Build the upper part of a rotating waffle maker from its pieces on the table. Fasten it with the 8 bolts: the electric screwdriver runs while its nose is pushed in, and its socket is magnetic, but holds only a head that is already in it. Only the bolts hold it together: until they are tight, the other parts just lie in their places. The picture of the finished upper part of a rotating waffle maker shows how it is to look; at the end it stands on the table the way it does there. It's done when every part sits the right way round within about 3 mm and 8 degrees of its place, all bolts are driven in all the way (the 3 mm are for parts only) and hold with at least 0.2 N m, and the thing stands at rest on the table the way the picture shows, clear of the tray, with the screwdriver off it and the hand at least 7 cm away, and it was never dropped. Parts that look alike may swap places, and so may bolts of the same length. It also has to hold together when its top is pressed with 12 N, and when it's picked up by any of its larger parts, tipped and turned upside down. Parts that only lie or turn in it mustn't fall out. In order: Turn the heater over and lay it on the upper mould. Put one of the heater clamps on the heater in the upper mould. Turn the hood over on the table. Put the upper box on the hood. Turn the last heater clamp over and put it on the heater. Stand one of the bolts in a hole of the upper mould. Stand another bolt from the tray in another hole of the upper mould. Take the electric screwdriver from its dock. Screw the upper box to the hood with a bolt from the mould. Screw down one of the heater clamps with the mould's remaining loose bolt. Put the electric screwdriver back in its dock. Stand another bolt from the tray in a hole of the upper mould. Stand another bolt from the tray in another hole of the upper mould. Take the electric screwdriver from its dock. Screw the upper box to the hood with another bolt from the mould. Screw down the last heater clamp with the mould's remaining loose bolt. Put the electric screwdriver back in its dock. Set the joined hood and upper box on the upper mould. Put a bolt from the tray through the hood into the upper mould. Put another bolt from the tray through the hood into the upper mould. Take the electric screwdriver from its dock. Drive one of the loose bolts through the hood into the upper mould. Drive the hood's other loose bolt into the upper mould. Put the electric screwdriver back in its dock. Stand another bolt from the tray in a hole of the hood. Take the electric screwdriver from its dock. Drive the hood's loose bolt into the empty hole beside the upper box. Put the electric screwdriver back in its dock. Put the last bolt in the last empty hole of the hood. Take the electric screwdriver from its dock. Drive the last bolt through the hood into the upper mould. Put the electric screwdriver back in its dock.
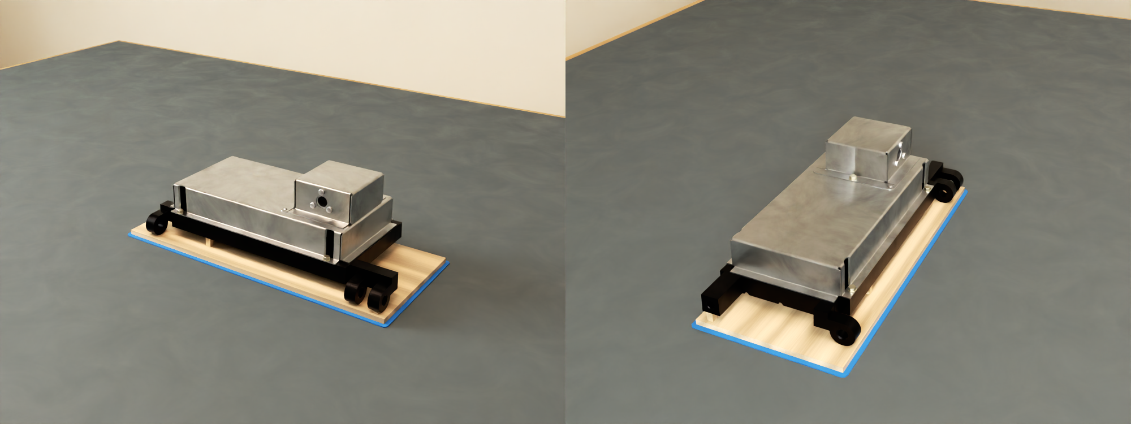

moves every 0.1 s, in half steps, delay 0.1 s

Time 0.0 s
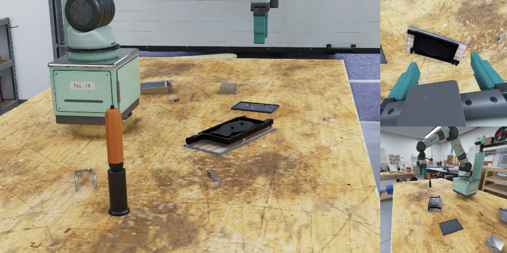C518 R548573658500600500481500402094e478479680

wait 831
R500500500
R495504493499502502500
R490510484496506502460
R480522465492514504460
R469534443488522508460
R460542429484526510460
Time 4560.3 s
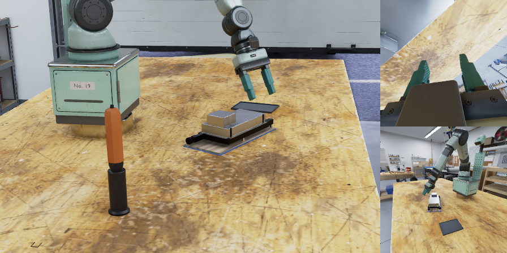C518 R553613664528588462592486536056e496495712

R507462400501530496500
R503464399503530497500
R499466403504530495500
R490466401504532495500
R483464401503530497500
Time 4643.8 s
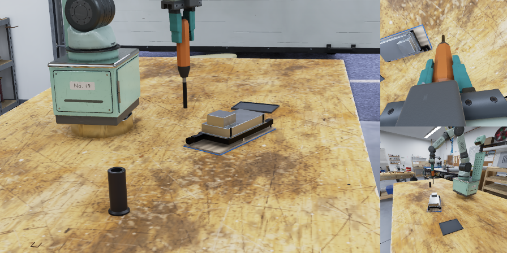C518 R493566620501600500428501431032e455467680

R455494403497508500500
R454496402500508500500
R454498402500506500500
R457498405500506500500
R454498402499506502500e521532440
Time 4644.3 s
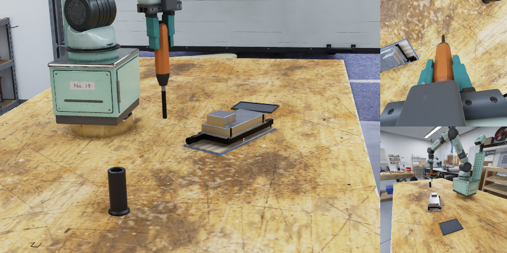C518 R481566595501600500424501435032e459473666

R452498401499506502500
R451500403497506500500
R454502405498508499500
R455504403500508500500
R455508403500506500500
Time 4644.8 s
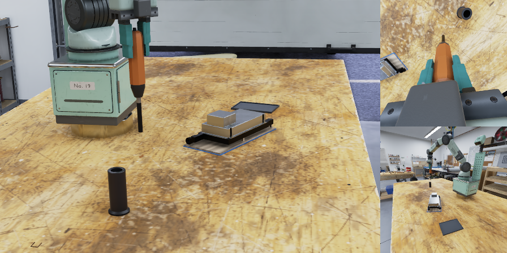C518 R467567567500600500419500441032e461484647

R454514408500506500500
R458518416499506502500
R470518439497504500500
R482516459
R491508480
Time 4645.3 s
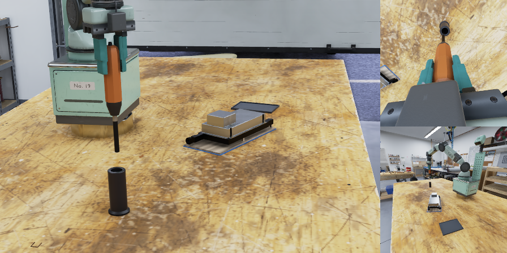C518 R458571551500600499417500444032e457496631

R498502493
R498498499500502500500
hold
hold
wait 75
R499502502
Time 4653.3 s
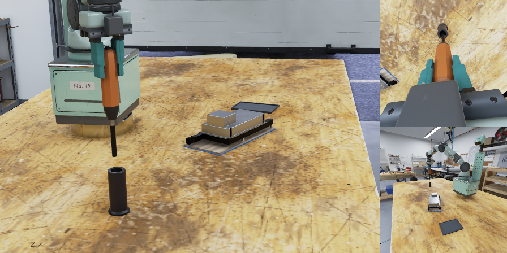C518 R458572550500600499417500444032e457497630

R499508502
R500518503
R502530504
R500540503
R500548500
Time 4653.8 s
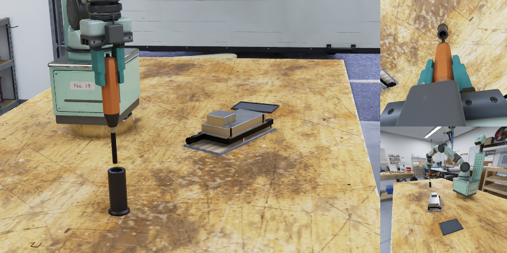C518 R458578550500600499417500444032e458498630

R498552499
R501556498
R500556500
R499554502
R499542502
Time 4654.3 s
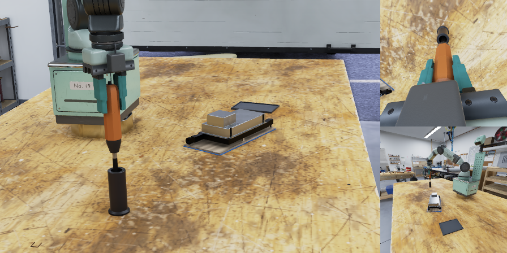C518 R458595550500600499417500444032e459504626

R502526501
R503512500
hold
hold
hold
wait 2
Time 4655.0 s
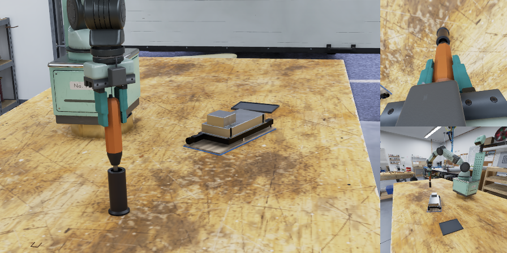C518 R458597550500600499417500444032e460505625

R500498500
R500502500
R499508502
R499510502
R499508502
R502508501
R500508500
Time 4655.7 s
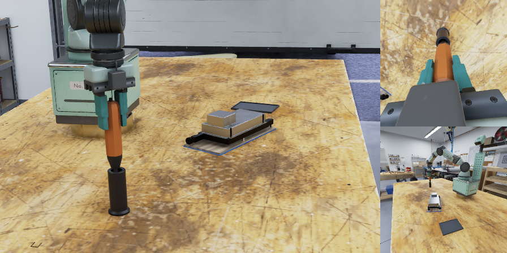C518 R458600551500600499417500444032e460506625

R500508500
R500508500
R500510500
R499510502502500501500
R499508502
